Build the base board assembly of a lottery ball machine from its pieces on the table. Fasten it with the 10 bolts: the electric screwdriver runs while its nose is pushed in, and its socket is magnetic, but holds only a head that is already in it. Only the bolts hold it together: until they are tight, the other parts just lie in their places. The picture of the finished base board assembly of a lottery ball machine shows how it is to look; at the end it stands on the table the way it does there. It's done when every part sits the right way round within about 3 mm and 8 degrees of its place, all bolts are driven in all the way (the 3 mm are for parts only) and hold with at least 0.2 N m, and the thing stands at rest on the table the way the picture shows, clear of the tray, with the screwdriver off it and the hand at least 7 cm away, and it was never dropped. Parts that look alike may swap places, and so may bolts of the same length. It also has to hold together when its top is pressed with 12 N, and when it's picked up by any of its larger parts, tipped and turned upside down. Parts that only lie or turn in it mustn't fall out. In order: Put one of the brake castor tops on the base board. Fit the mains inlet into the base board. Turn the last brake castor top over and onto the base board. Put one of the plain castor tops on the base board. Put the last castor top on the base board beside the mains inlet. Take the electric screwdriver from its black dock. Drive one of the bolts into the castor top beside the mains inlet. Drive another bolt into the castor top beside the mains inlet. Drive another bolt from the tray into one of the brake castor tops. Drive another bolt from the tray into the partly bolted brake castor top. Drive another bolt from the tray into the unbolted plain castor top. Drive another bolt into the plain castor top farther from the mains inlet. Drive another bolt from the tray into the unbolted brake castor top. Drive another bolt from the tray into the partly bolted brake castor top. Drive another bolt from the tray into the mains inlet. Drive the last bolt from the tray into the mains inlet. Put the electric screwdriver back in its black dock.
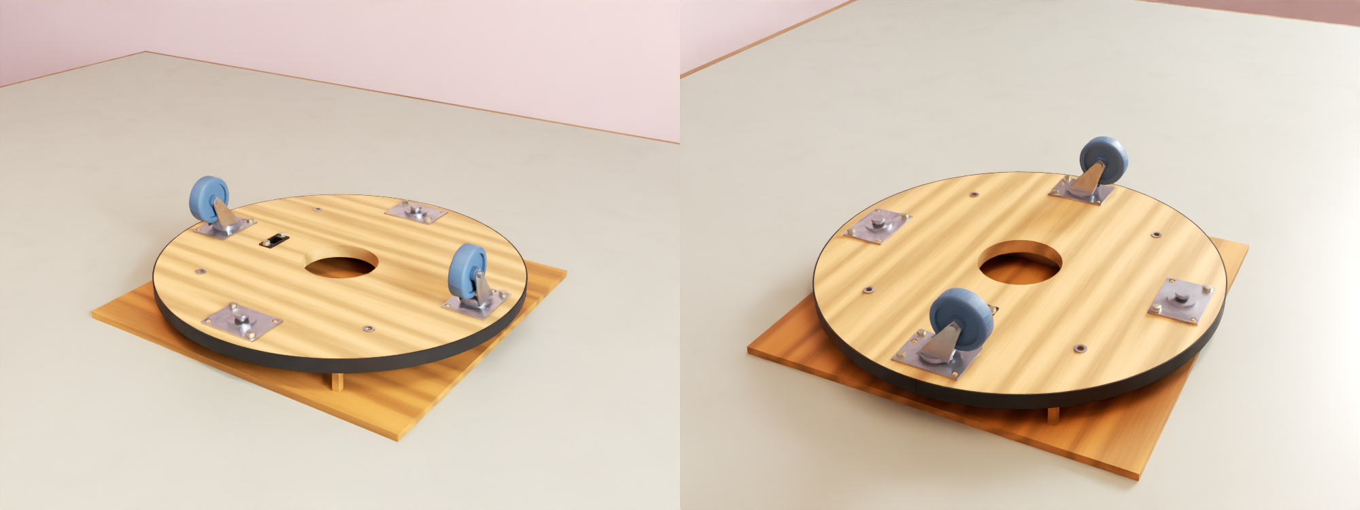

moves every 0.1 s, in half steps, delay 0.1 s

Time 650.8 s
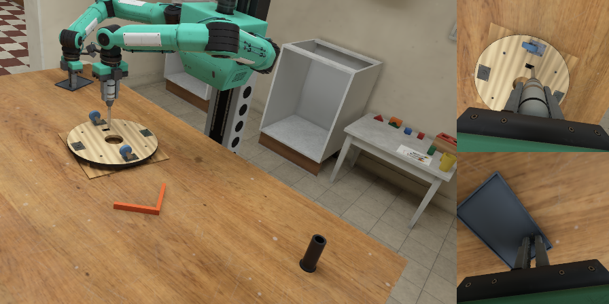C530 R356683642501600500570499429009e370608732 L421644550500600501565499576035e508567525

L503502503
hold
L502504500
hold
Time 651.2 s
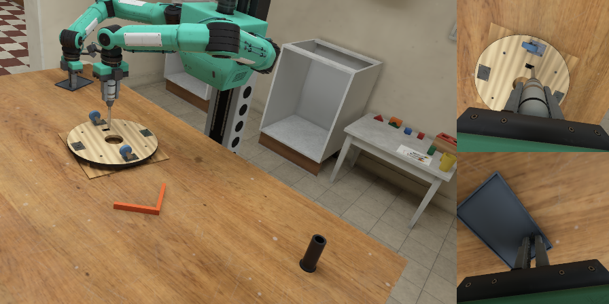C530 R356683642501600500570499429009e370608732 L421644551500600500565500576035e508567525

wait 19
L502500500
L500498502
L499498504
L499498504
